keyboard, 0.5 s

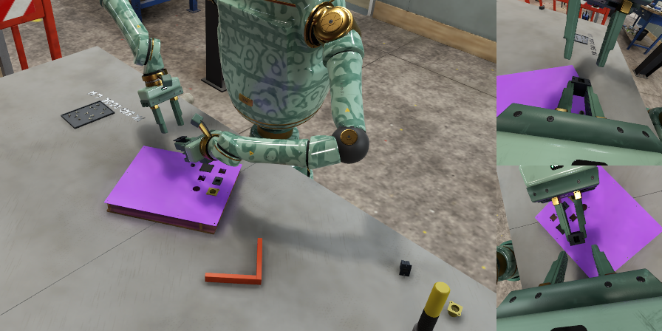R -179 813 1184, 30 91 -30, -71 0 -71, 46. L -146 854 1153, -64 42 64, 71 0 70, 21. Base. Camera 972, 3 63 78, 100 -4 0

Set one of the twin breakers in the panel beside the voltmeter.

R> f1 L> a9 f5 w8 x21
